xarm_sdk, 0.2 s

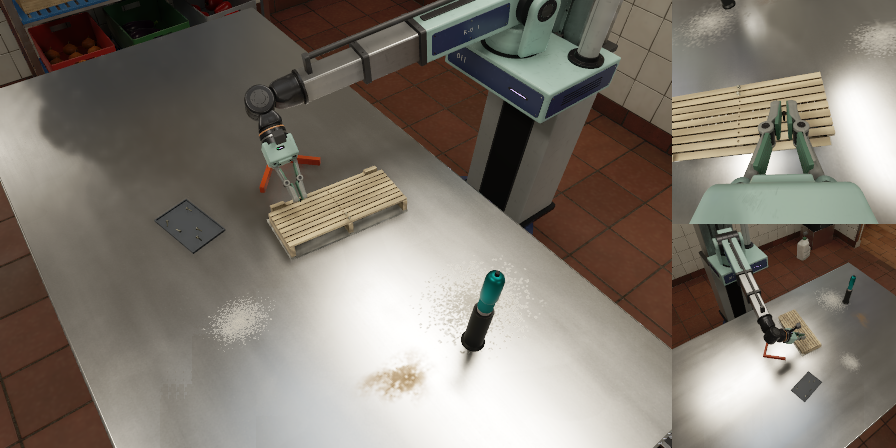R 764 55 92, 9 81 -58, 98 -19 -11, 6. Base. Camera 1202 821 987, -38 -54 -75, -82 58 0
arm.set_servo_cartesian([763.6, 55.2, 91.7, -169.5, -53.8, 70.4])
arm.set_gripper_position(54)
base.move(0.0, 0.0, 0.0)

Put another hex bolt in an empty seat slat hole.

arm.set_servo_cartesian([710.6, 90.1, 99.6, -179.7, -70.0, 82.0])
arm.set_gripper_position(2)
